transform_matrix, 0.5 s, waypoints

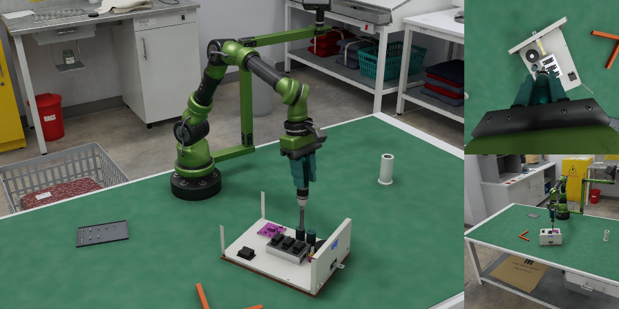R 485 95 243, 18 3 -98, 17 -99 0, 31. Camera 1417 -569 905, -79 40 -46, 47 88 -4
matrix: 0.969 0.172 0.176 0.485 0.169 -0.985 0.031 0.095 0.179 -0.001 -0.984 0.243; gripper: 0.031

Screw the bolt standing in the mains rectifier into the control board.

matrix: 0.977 0.115 0.178 0.483 0.112 -0.993 0.023 0.094 0.180 -0.002 -0.984 0.244; gripper: 0.000
